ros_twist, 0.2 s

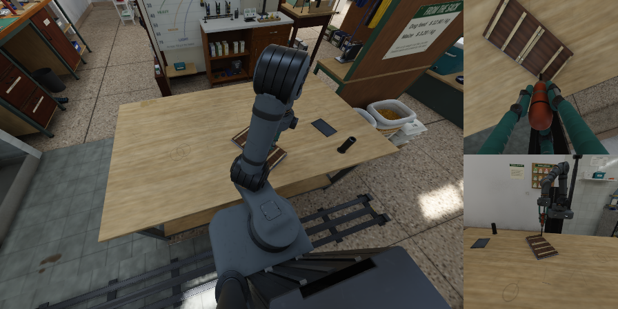R 402 -169 187, 0 -1 -100, 31 -95 1, 33. Base. Camera 8 148 782, 54 -16 -83, -29 -96 0

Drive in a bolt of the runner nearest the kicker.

twist: {linear: {x: 0.000, y: 0.000, z: 0.000}, angular: {x: 0.00, y: 0.00, z: 0.00}}
gripper: {position: 0.000}
cmd_vel: {linear: {x: 0.000, y: 0.000}, angular: {z: 0.00}}
